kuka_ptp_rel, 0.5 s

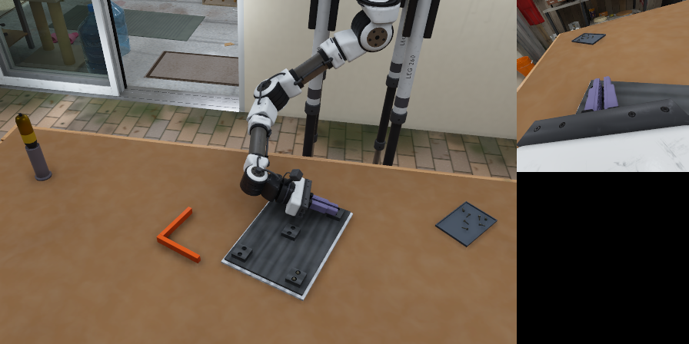R joints 74 58 -89 80 -49 81 -93, 719 -59 803, 2 96 -29, 100 -1 2, 6. Torso joints 626. Base. Camera 1622 -109 1671, -76 -13 -64, -17 98 1

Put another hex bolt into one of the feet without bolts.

PTP_REL {A1 -0.12, A2 -0.04, A3 -0.03, A4 -0.18, A5 0.03, A6 0.15, A7 -0.05}
GRIP(21.0)
